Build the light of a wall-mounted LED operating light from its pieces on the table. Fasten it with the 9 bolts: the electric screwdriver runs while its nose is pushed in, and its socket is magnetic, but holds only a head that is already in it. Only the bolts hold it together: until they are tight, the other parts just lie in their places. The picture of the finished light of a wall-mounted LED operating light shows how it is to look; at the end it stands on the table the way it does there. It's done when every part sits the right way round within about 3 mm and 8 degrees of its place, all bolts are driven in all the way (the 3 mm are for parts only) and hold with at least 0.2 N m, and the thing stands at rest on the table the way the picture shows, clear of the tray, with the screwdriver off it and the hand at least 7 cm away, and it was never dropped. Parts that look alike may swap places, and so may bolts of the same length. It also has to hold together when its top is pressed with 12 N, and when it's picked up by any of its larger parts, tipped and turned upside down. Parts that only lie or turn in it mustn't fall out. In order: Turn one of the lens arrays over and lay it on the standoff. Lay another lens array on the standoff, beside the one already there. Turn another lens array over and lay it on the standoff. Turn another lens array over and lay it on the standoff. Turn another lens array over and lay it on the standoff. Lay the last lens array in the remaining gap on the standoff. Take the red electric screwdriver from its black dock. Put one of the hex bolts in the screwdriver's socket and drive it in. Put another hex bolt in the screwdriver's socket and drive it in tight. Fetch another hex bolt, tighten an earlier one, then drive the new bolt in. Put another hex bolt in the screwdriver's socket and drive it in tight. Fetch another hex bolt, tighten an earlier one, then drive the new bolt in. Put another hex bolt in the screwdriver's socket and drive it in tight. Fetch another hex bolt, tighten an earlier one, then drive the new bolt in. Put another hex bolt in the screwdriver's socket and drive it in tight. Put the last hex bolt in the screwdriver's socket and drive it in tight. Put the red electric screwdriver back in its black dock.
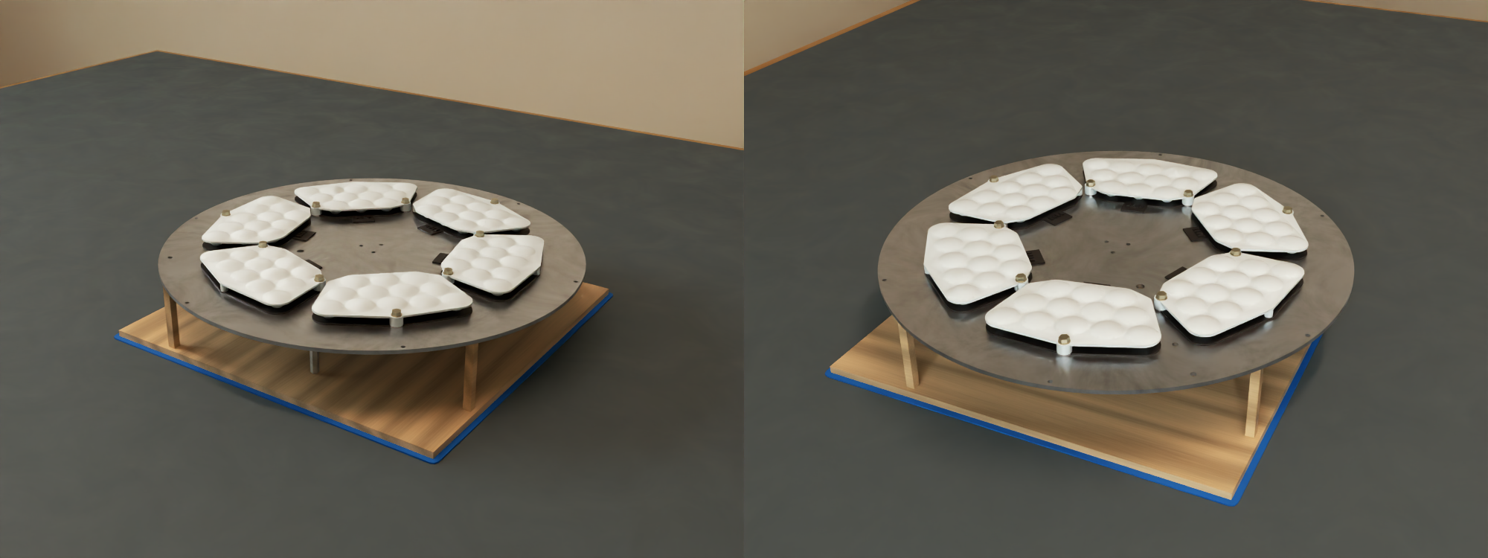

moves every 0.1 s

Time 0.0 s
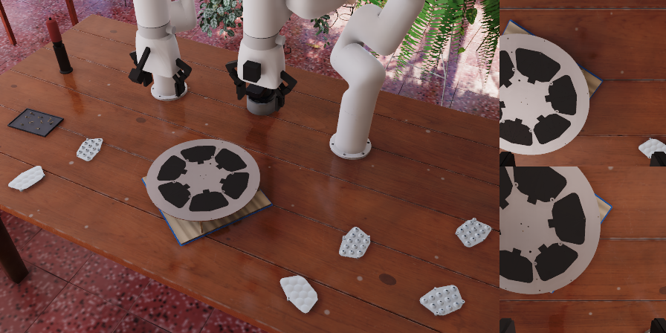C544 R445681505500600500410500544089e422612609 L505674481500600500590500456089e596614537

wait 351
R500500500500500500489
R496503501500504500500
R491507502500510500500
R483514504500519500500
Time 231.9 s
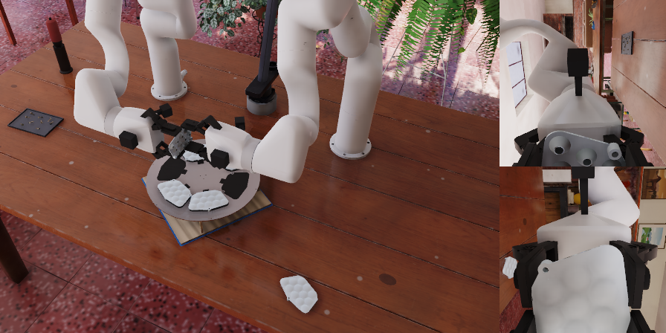C544 R455694468589499455499400500064e419620569 L461694475410504544503600497061e538622524

hold
hold
hold
hold
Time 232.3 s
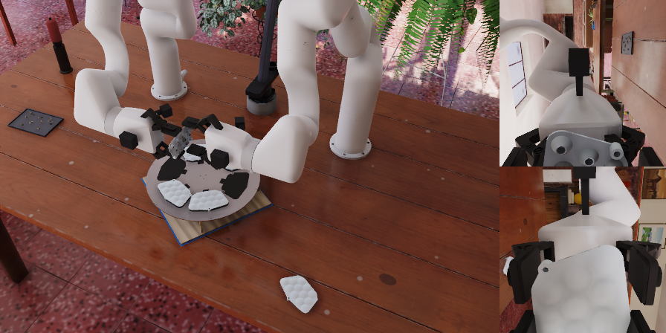C544 R455694468589500455500400500064e419620569 L461694475410504544503600497079e538622524

hold
hold
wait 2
R495500502 L505500498
R488500506 L512500494
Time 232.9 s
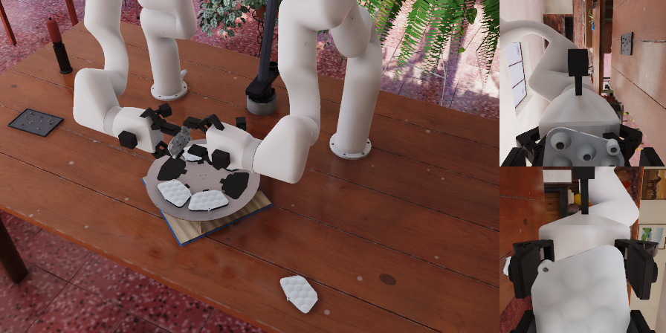C544 R455694468590500455500400500064e419620569 L462694475410504544503600497079e538622524

R492507508504500509500 L524503486495500499500
R509517507509499522500 L536509480486501498500e498502494
R526523505512498531500 L542514475477503496500
R531527504514499535500 L543519474469505494500e492505498
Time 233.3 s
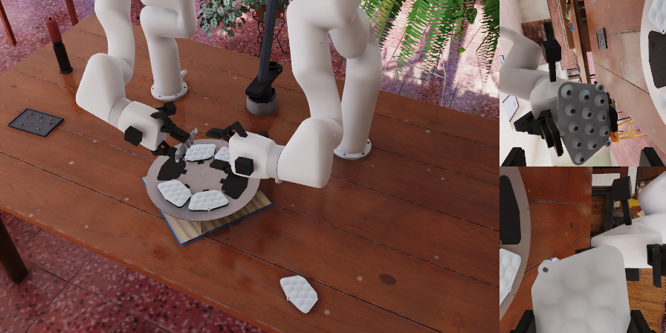C544 R459702471585533459531406488064e423616576 L478699466412518543507596473079e538622522

R532527503514499536500 L542522472465508494500
R534525501514498537500 L541524472464510493500
R532523500514499537500 L538524473466512492500e486510498
R535522499514498536500 L537524473466515492500
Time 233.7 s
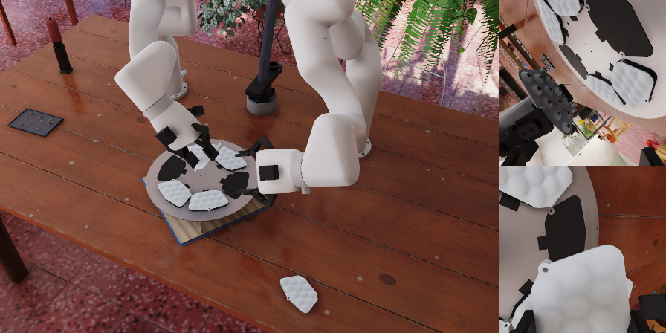C544 R472713472556579474574438472064e430615579 L495709454422549539507569428079e534625521

R536524500514497535500e523509479 L535524472467517491500
R534528500515497535500 L532523470468518491500
R530532501513497532500 L528523469471520490500
R524536502512497528500 L527523466472522489500e482518492
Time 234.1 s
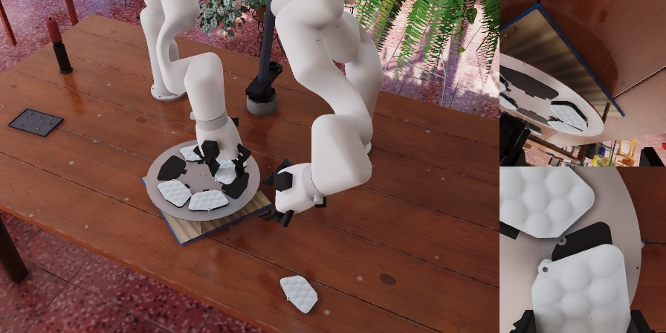C544 R485726472513599494594485468064e441621568 L509719441440574530489529405079e528630518

R516532502508498520500 L524523462473524488500
R507522500503499510500 L521523460475525487500
R501511498501500503500 L519524458476526486500
R501505500 L517524459479527486500e482526488
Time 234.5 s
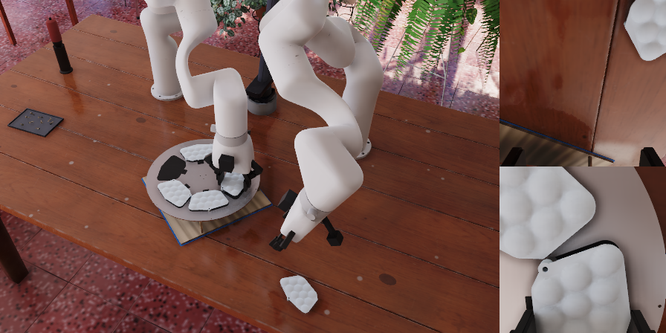C544 R488734472500600500595500469064e449628561 L519728424465592518455501411079e521638513

L517525457481528485500
L516527457482529484500
L515527460485527484500e490523486
L512529465488524485500e498514484
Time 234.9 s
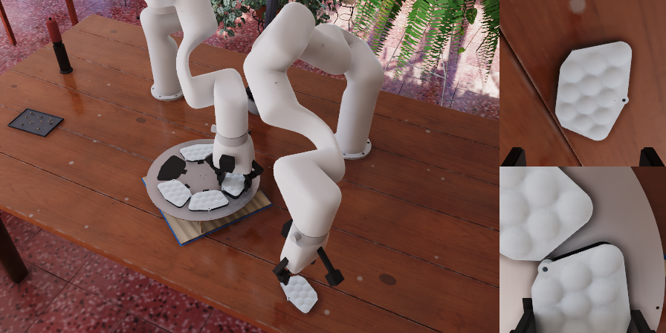C544 R488734473500600500595500469064e449628561 L526740406492600505422497437079e515650506

L508525475492517489500e504504486
L504519486495509494500e505498490
L500511494
L499505499
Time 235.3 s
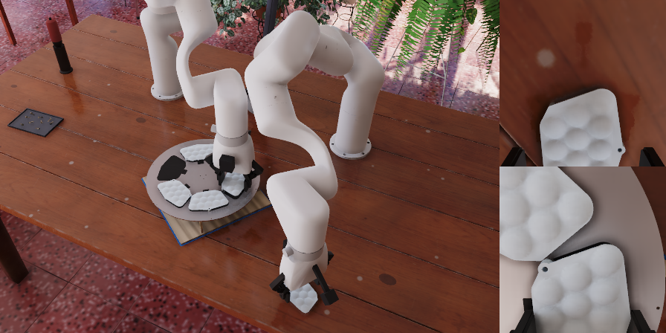C544 R488734473500600500595500469064e449628561 L527746401500600500415500448079e517650501

hold
hold
hold
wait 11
L500501500
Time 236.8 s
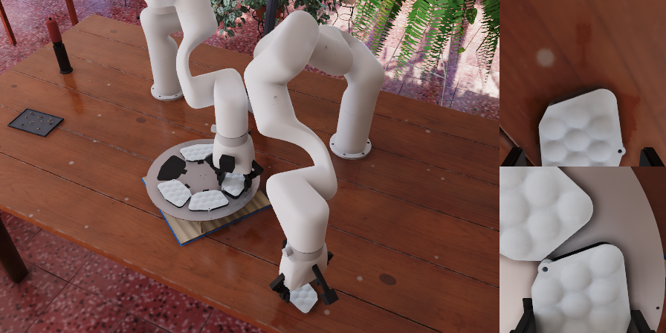C544 R488734473500600500595500469064e449628561 L527747401500600500415500447079e516650501

L500507500e503498496
R499500499 L500511501
R499502499 L500510501e504497495
R499503499 L499505500
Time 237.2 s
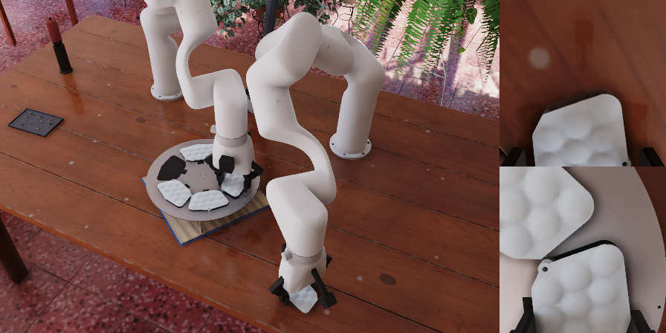C544 R488735472500600500595500469064e449628560 L527751401500600500415500447079e518650499

R500503500 L501502499
R500502500
R500502500
R500502500
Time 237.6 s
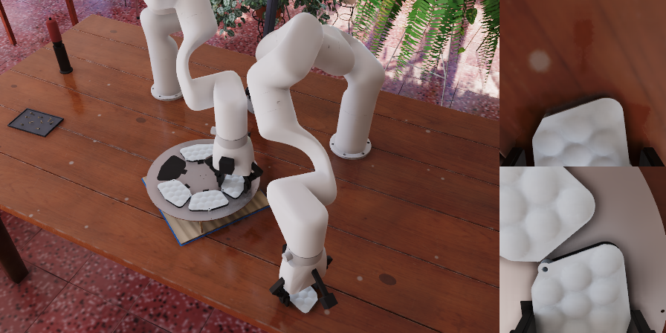C544 R488736472500600500595500469064e449628560 L527751401500600500415500447079e518650499

L500500500500501500483
hold
hold
hold
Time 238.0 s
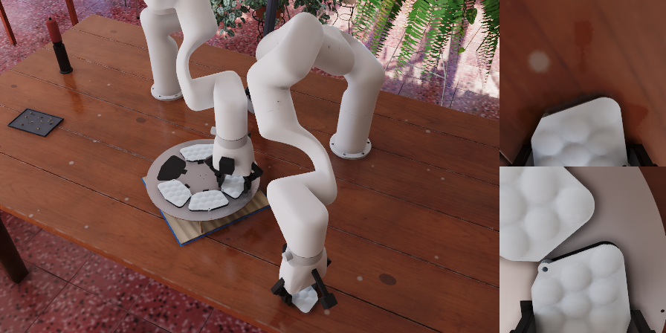C544 R488736472500600500595500469064e449628560 L527751401500600500415500448066e518649499

hold
hold
R500501500500500500514
R500501500500500500510
hold
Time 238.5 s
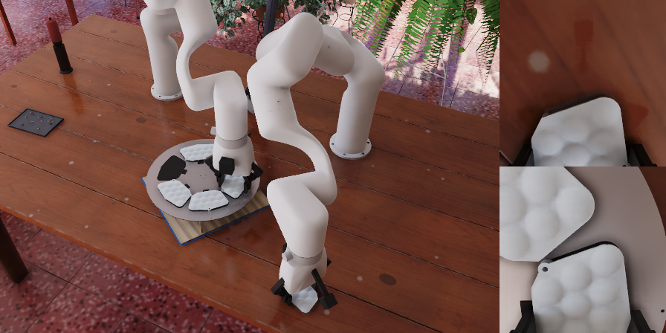C544 R488736472500600500595500469066e449628560 L527751401500600500415500448066e518649499

hold
hold
hold
hold
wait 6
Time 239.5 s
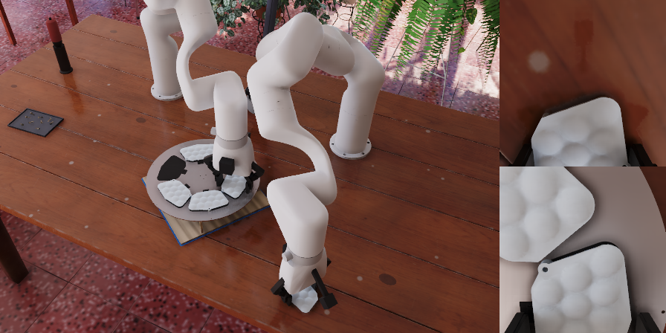C544 R488736472500600500595500469074e449628560 L527751401500600500415500448066e518649499

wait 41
R499495501 L499497500
R498487502 L499490500
R489480506502499500500 L496477503500501500500
R474480515505498501500 L490466510500502500500
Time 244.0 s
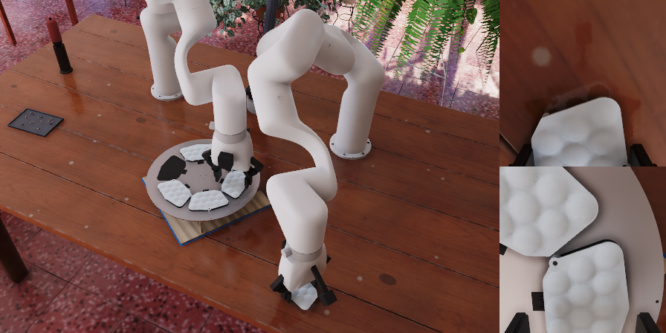C544 R487731474500600501595500469074e448626562 L527746401500600500414500448066e519647501

R460483522508497502488 L482463519500505500500
R455485526509496502500 L475467527500508500500
R454490527510496502500 L473476532501509499500
R452494527510497501500 L468482535501510500500e503486534
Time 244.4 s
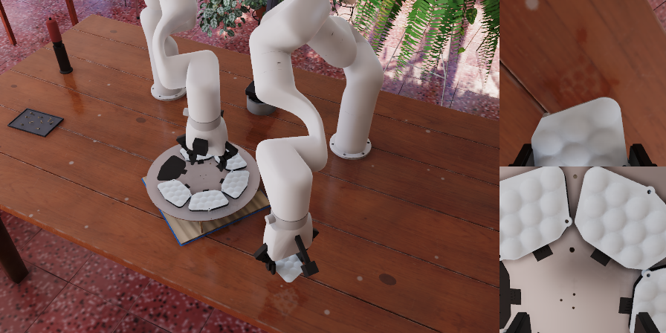C544 R468725484497599512597506475069e440620569 L517732412500600499410499457066e521637513

R452497527511497501500 L467489537501510500500
R451498528511496502500 L466492538500510500500
R453497529510496501500 L466494538500510499500
R452496529510497501500 L464496539500511499500e505495528
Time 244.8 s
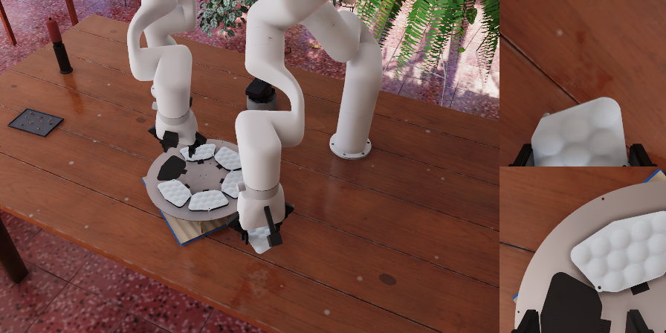C544 R448724496494596526598511481062e435617574 L502728428500600499404499471066e524633527

R454497529510496501500 L465498537500511500500
R456497532511496501500 L465499537501511500500
R456497532510497501500 L466498536500511500500e504498521
R458498532510496501500 L465497539500511500500
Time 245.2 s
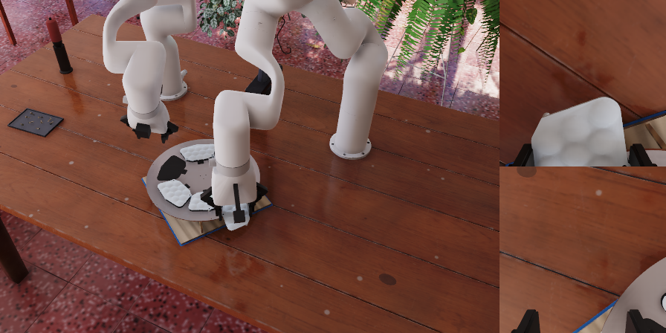C544 R428722509492592539598514488062e431615579 L487728444500600499401500488066e526631537

R459498531510496501500 L466497538500510500500
R457498533511497501500 L465497538501510500500
R459497532510497500500 L465498537500511500500e502502515
R459497535511496500500 L464498538500511500500
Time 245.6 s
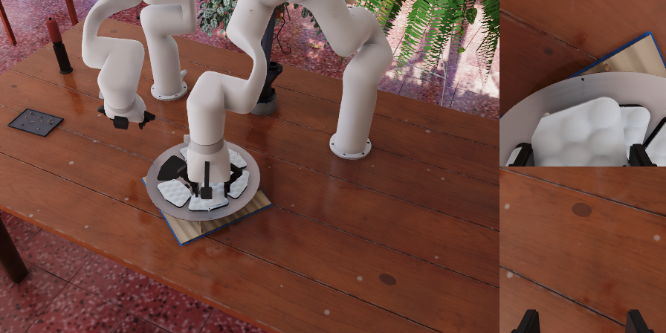C544 R411721523489585552599516496062e427614582 L472726460499600499400499503066e528631545

R459496535510497501500 L465500538500511500500
R460496536510497501500 L466502538500511500500
R460496537511497500500 L465504539500511500500e497507512
R463497536511496500500 L466505537500510500500
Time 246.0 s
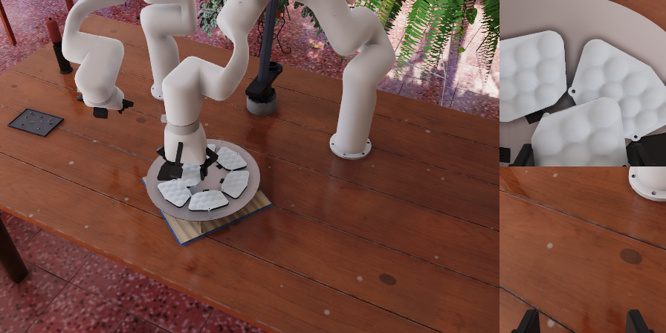C544 R393720538486576563599516503062e425613585 L458727476500600499402500519066e528633550

R462497539511497500500 L467507535500510500500
R464496540510497500500 L473511530500509500500
R463496542510497500500 L480514521501506501500
R465496540510497499500 L490514509500503501500
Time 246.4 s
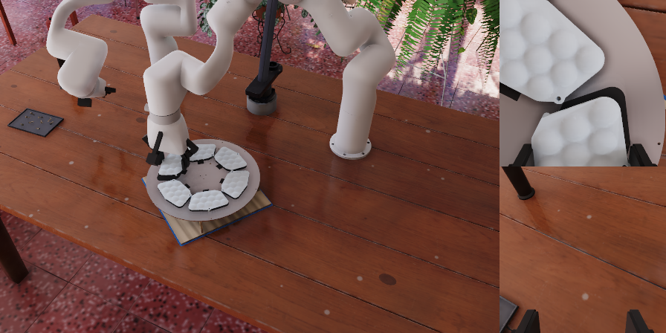C544 R377718555484566573599514509062e423613587 L446732489500600499405500532066e525637552

R466496541510497499500 L497510502
R467496542510497500500 L499505501
R468497543510497500500
R469498543510497499500
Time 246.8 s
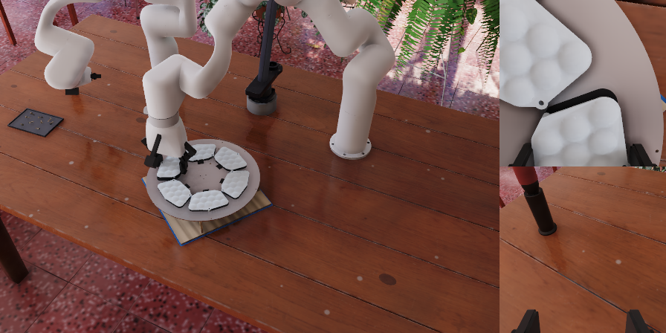C544 R364717571482556581598511514062e420613589 L445734490499600499405500533066e524638552

R469497544511497499500
R469496542510497500500
R469497544510498500500
R471498543510498499500
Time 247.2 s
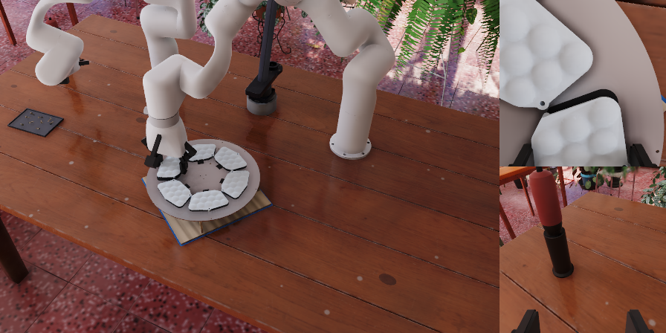C544 R351715591481544588598507518062e417613588 L445734490499600499405500532066e524638552

R472499543510498499500
R472499545509498499500e492504489
R474500542508498499500
R477500540507498499500
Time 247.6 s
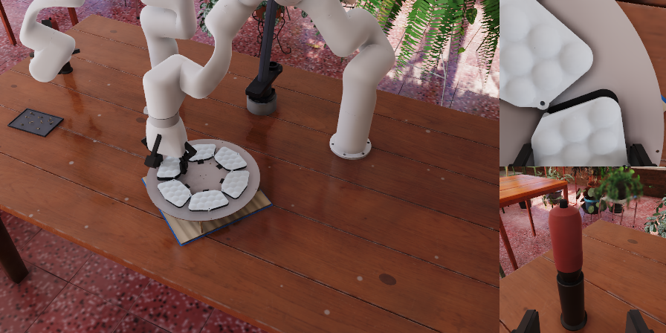C544 R339715609480532593598502520062e413615583 L445734490499600499405500532066e524638552

R482501533505498500500
R489502522
R495502512
R498501504
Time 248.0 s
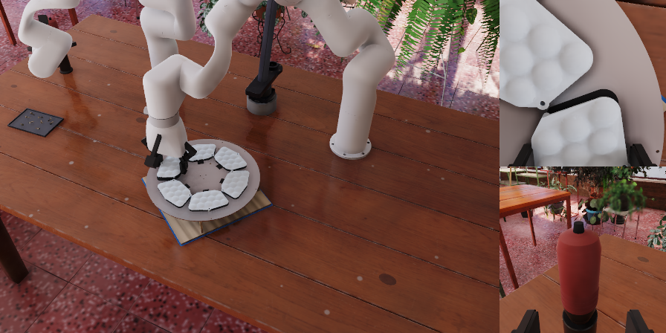C544 R332715622479526594598500521062e410616581 L445734490499600499405500532066e524638552

R499501500500499500500
hold
hold
hold
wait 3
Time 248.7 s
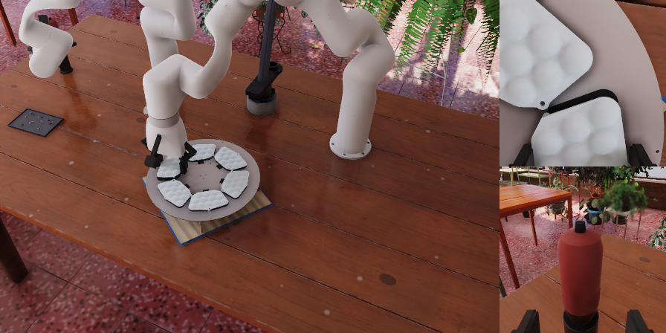C544 R332716622479526594598500522062e410616581 L445734490499600499405500532066e524638552

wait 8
R498501505
R495503513 L499501500e497504502
R495505522 L498502501
R495506525499500500500 L499503501501500499500
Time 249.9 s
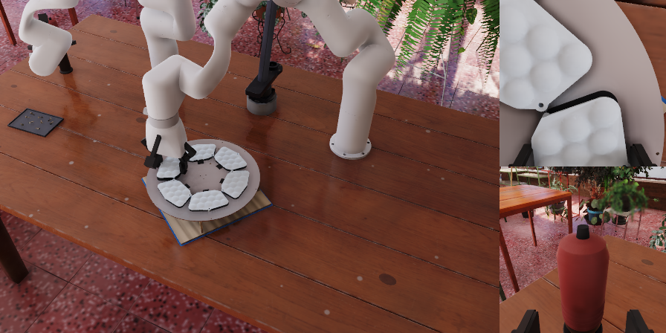C544 R330717627479526594598500522062e409617581 L444735490499600499405500532066e523639553

R496506523 L499502500
R497505516500500500460 L500502499500500500500
R498503508500499499460 L500501500
R499501503500500500460 L501502499
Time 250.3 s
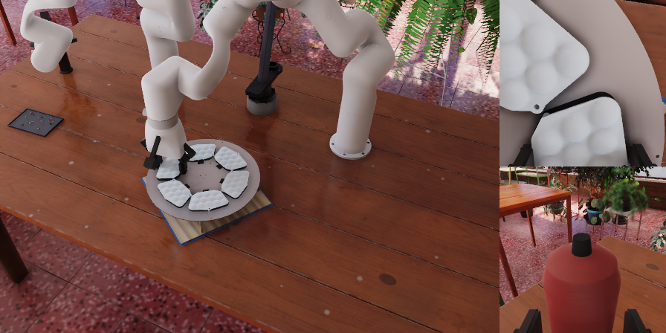C544 R329719635479526594598499522055e406618581 L444735490500600500405500532066e523639553

R500500500500500500460
R500500500500500500460 L500501500500500500514
R500500501499500500463 L500501500500500500508
hold
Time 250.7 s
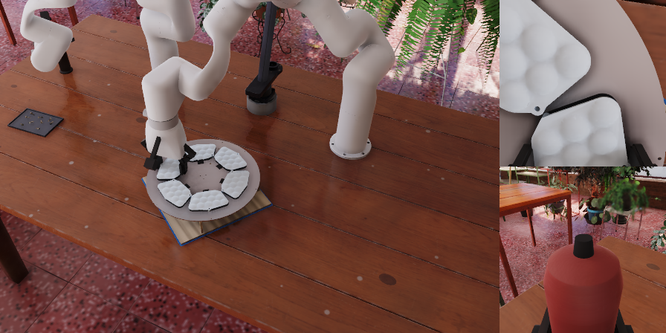C544 R329719635479527594598500522036e406618581 L444736490500600500405500532068e523639553

R501500500500500500500
hold
hold
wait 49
R501498500
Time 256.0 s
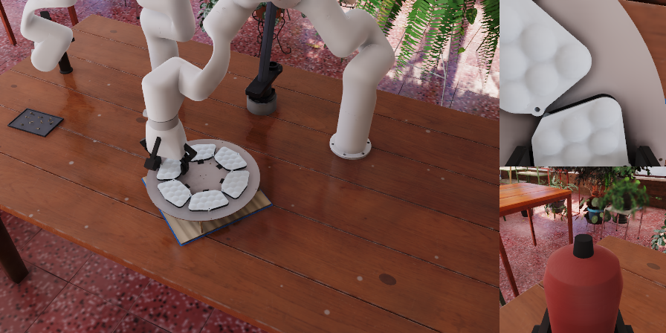C544 R329719635479527594598500522036e406618581 L444736490500600500405500532074e523639553

R500490500 L500498500
R500478500 L500496500
R499462499 L500492500
R500452498 L500490500500499500500
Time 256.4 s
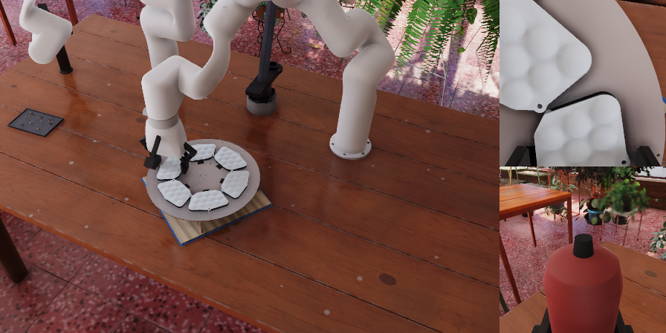C544 R329713635479527594598500522036e412614591 L444735490500600500405500532074e523639553

R499446500 L500486499500497500500
R501447498501502500500 L500484498500495500500
R508453487501506500500 L501481497500492500500
R518463475501511500500 L502480496500488500500
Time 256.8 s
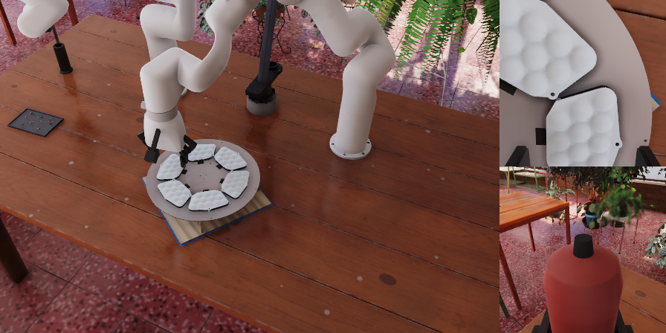C544 R331689633482528594598499519036e422612612 L445728489500600499403500525074e525636552

R526474464501516500500 L502480496500486500500
R531484459501520500500 L502482495500485500488
R531492455501521500500 L503485495500486500500e501501502
R531495453501522500500 L502485495500485500500
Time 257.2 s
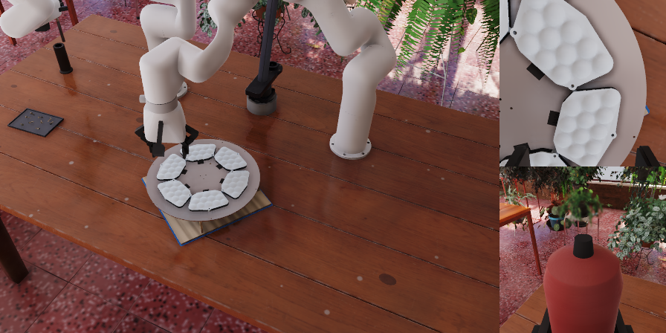C544 R343681617506528596600500494036e419612601 L446720487499600499400499504074e527635553

R532498455501522499500 L502487495501485499500
R533500455500522499500 L503487494500485500500
R533502454500522499500 L503489494500485500500
R533504452500522499500 L502489496500486500500
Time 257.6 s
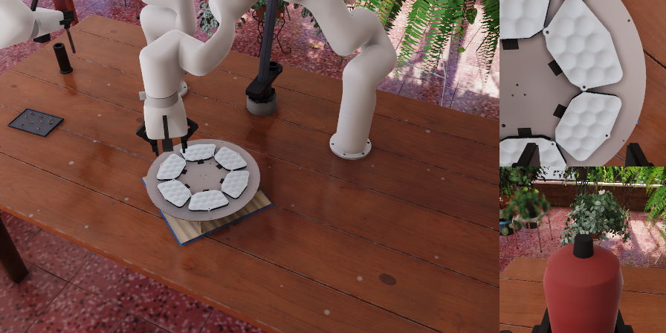C544 R357681598536527589593498463036e414615584 L447714485499600499402499481062e527635553

R534505452500522499500 L502488495500485499500
R533503454500522500500 L502487495500486500500
R532503454501522500500 L503488495500486500500
R532503453501522499500e495511477 L504487494501485500500e498502500
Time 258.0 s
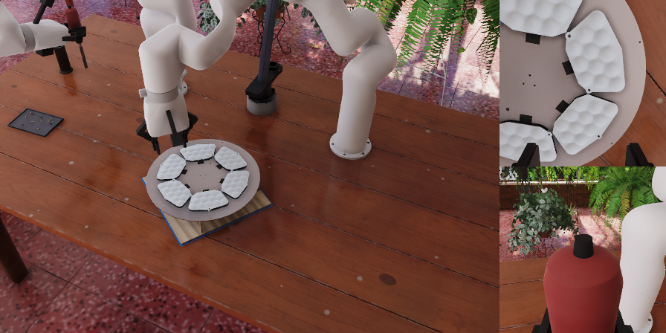C544 R372682578561527574577498437036e411619574 L448709482499600499408499460062e528634553

R532503453500522499500 L503485494501485500500
R533502451500522499500 L504484493500485500500
R532501453500522499500 L504482492500486499500
R532502453500522499500 L503481492500486499500
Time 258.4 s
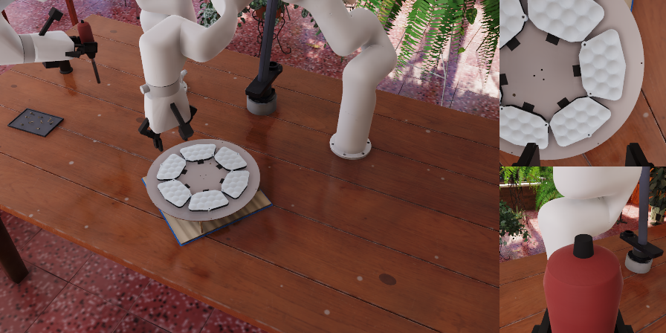C544 R386683559581526553555497417036e411622568 L450702480500600500419500441062e527635553

R532502453500523500500 L503480491500487500500
R532503453500523499500 L505481491500490500500
R532503452500523499500 L505481491500492500500
R532503453500522499500e512492511 L504481491500493500500
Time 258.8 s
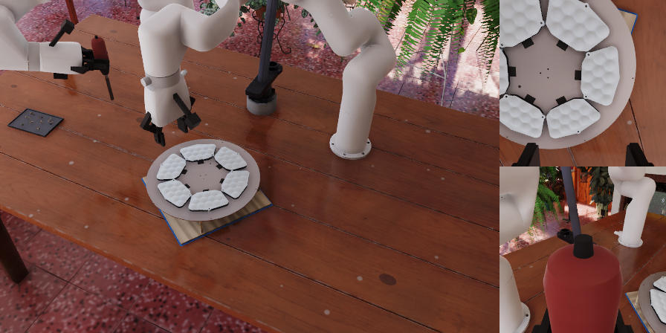C544 R400684539594525525526497404036e413620571 L451694476500600499430499428062e528633551

R532504452500522499500 L504480492501495500500
R533505451501523500500 L504478492500495500500
R532503451501523500500 L503479492500495500500
R531501450500523500500 L501480495500496500500
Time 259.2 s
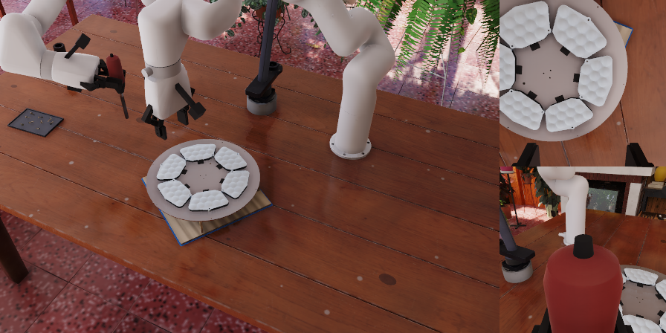C544 R413685519597524495496498400036e418616579 L453685473499600499436499423062e528632547

R530502452500522499500 L500482495500496500500
R530503452500523499500 L498483498500497500500
R531503452501523500500 L495488501501498499500
R530502454501522500500 L492493503500498500500
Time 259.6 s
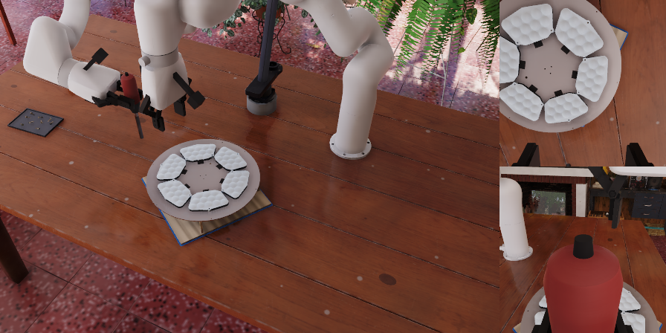C544 R426686499591523466466498406036e420612591 L452678472500600500440499420062e528631544

R528501457501521500500 L493497504
R523502463501519500500 L493498505500500500500
R516501473500514500500 L495500503
R511501484500508500500 L497500502
